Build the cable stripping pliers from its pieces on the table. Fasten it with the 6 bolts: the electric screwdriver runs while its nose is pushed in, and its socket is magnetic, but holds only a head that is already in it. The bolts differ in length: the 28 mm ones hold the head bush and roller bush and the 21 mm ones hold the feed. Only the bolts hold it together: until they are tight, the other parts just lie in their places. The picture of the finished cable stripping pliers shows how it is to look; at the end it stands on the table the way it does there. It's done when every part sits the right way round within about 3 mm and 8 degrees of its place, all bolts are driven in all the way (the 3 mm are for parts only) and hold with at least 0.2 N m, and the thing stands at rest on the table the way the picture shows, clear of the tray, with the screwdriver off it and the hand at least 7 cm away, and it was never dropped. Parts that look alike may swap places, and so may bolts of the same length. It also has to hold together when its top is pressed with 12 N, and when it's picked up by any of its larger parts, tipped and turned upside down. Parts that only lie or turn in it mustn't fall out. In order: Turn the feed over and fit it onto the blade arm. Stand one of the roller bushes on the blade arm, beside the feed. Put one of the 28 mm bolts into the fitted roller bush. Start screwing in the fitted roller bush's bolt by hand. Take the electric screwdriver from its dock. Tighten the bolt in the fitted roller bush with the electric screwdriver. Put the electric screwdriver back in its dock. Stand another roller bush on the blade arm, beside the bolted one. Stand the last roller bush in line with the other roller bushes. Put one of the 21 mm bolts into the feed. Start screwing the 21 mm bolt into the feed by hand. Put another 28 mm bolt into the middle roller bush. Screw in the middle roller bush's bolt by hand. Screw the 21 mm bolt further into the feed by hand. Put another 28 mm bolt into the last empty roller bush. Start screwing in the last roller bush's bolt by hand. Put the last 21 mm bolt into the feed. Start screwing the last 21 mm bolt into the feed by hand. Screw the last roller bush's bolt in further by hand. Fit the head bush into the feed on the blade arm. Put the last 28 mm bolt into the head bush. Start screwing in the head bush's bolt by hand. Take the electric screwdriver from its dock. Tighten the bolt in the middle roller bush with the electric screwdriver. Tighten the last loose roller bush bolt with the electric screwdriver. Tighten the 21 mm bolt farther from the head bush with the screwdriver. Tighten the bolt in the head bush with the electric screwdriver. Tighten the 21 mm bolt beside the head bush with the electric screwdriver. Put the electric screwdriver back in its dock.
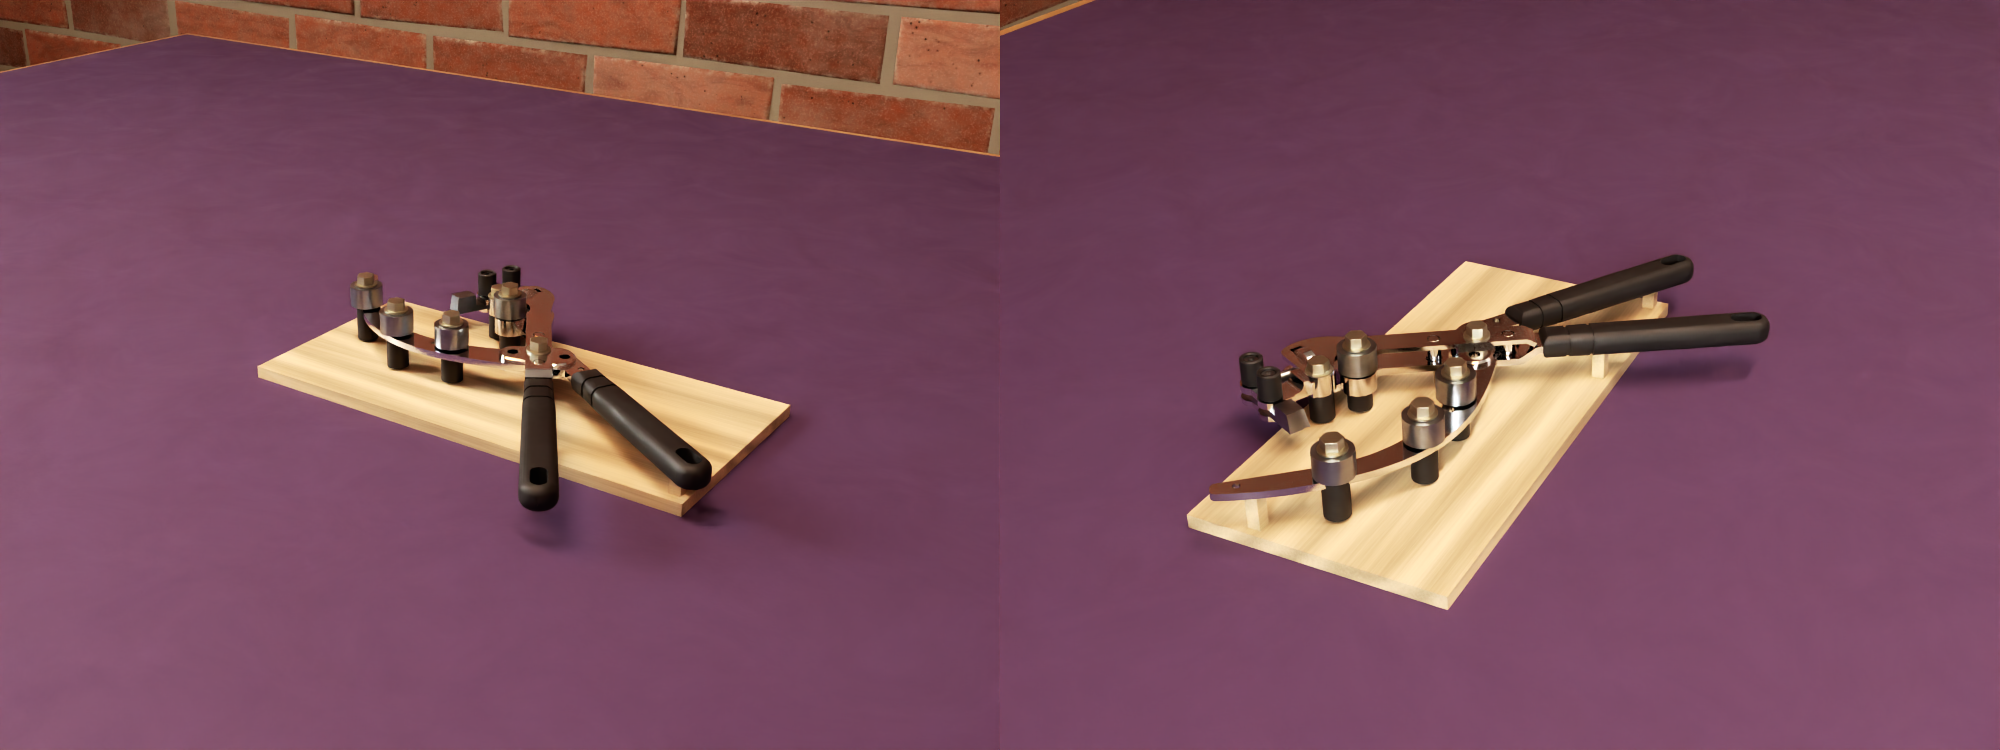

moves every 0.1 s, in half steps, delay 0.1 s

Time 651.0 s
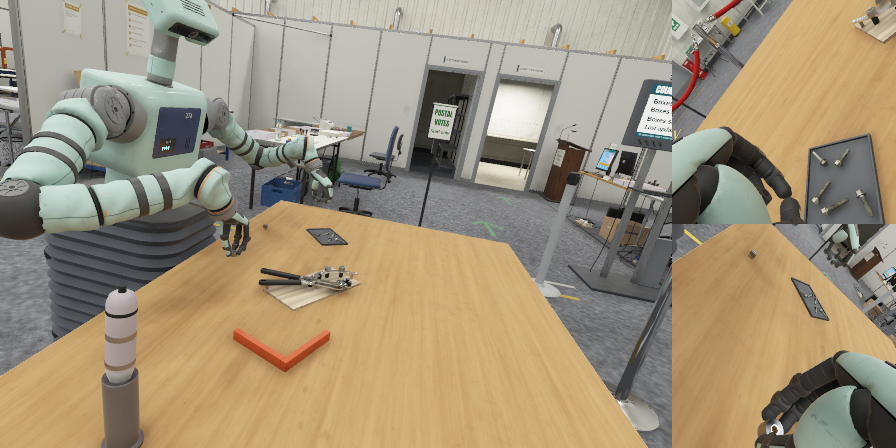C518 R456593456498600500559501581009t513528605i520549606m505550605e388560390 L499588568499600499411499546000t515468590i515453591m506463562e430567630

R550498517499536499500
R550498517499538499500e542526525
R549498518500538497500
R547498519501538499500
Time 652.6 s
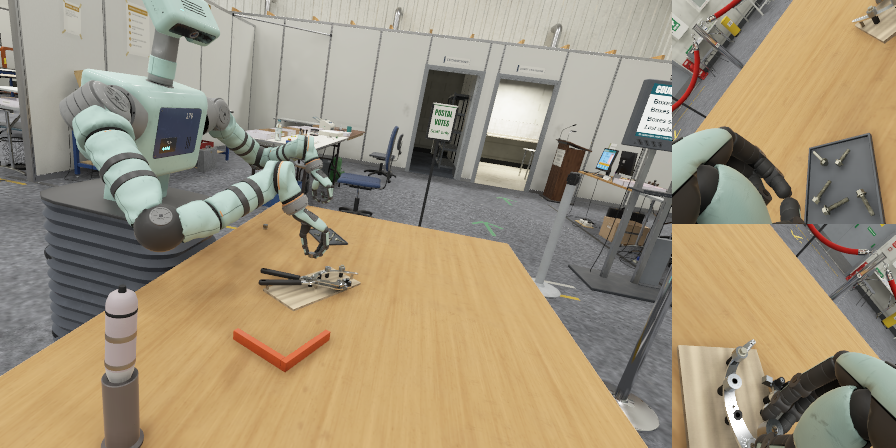C518 R499595470499600501599502485009t513528605i520548606m505550606e425571421 L499588568499600499411499546000t515468590i515453591m506463562e430567631

R524542509499522499500m500496498
R516534506499516499500
R509518503499508499500
R501508501
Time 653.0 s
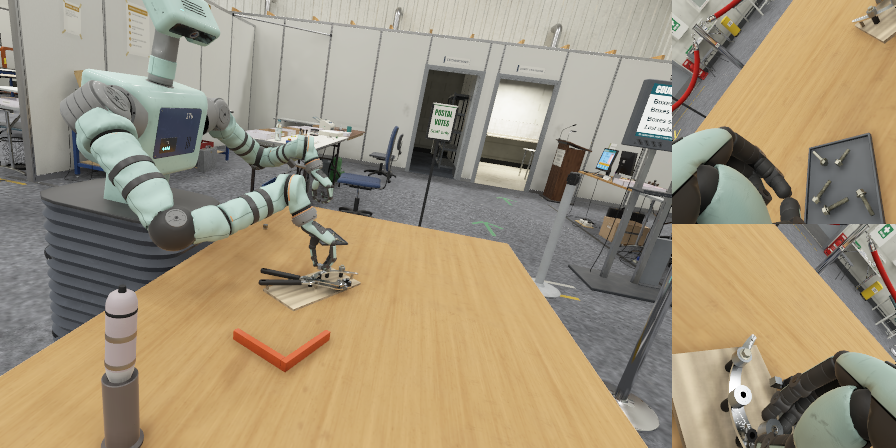C518 R505603473499600501595501470009t513528605i520548606m505550606e428574430 L499588568499600499411499546000t515468590i515453591m506463562e430567631

hold
hold
hold
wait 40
R499500499
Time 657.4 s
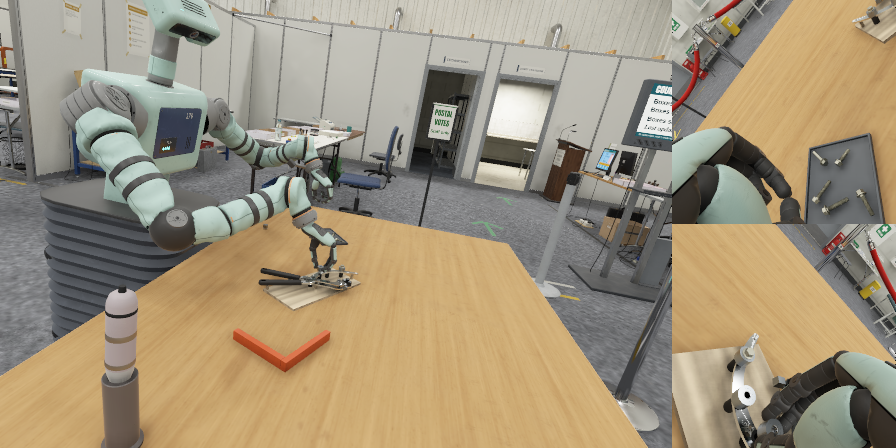C518 R505604473499600500595501470009t513528605i520548606m505550606e428574430 L499588568499600499411499546000t515468590i515453591m506463562e430567631

R497504500
R497506500
R497508500
R497506500
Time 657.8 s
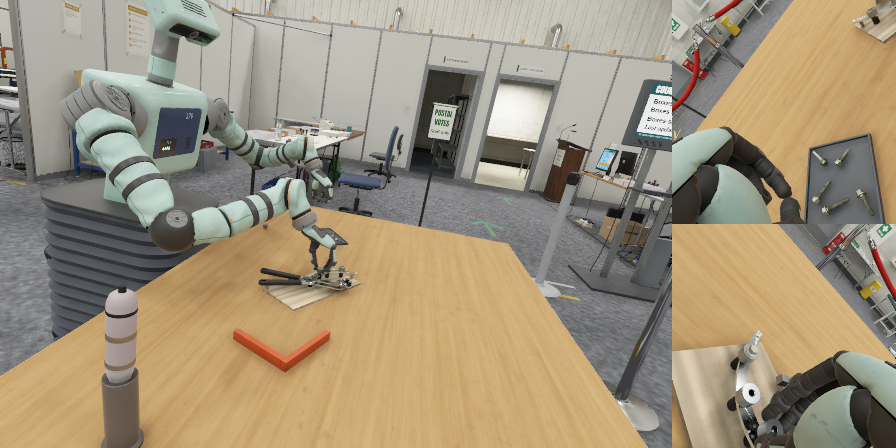C518 R504606473499600500595501470009t513528605i520548606m505550606e428574430 L499588568499600499411499546000t515468590i515453591m506463562e430567631

hold
hold
R497498497i499496499
hold
